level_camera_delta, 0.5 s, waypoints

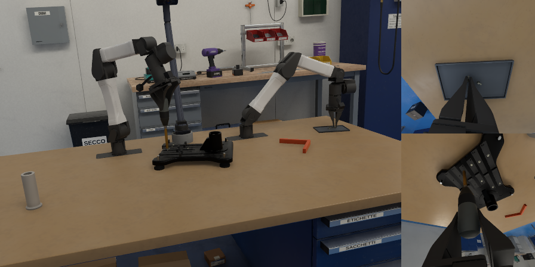R -163 268 1446, 35 92 -20, 49 0 87, 37. L 618 468 1743, 0 100 0, -97 0 25, 6. Camera 1251, -2 26 97, 100 6 0

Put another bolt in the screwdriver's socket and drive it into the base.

R500504499501499501490 L497505501500448500494
